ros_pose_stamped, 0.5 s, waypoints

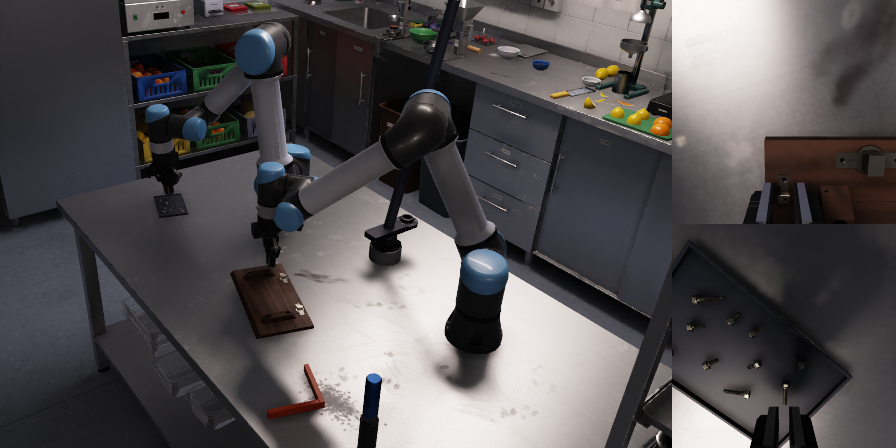R 387 -697 808, -8 -3 -100, 37 -93 -1, 7. L 335 -135 804, -1 1 -100, 31 95 0, 14. Camera 1267 1269 1892, -56 -67 -50, -79 62 5
right_pose: {position: {x: 0.3870, y: -0.6968, z: 0.8082}, orientation: {x: 0.981, y: 0.191, z: -0.043, w: 0.006}}
right_gripper: {position: 0.0072}
left_pose: {position: {x: 0.3352, y: -0.1346, z: 0.8043}, orientation: {x: -0.155, y: -0.988, z: -0.002, w: 0.003}}
left_gripper: {position: 0.0141}

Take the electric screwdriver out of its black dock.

right_gripper: {position: 0.0086}
left_pose: {position: {x: 0.3505, y: -0.0902, z: 0.8486}, orientation: {x: -0.045, y: -0.999, z: -0.001, w: 0.002}}
left_gripper: {position: 0.0521}
